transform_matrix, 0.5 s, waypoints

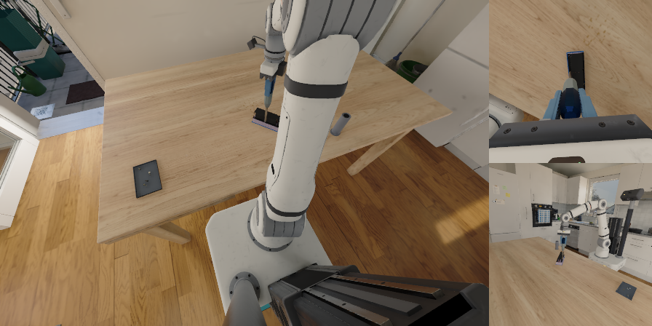R 502 -171 960, 0 0 -100, 66 -75 0, 29. Base. Camera -14 127 1383, 48 -18 -86, -35 -94 0
matrix: 0.751 0.660 0.000 0.502 0.660 -0.751 -0.005 -0.171 -0.003 0.003 -1.000 0.960; gripper: 0.029
base: 0.000 0.000 0.000

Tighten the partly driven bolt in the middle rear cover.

matrix: 0.751 0.661 -0.001 0.502 0.661 -0.751 -0.002 -0.172 -0.002 0.001 -1.000 0.955; gripper: 0.000
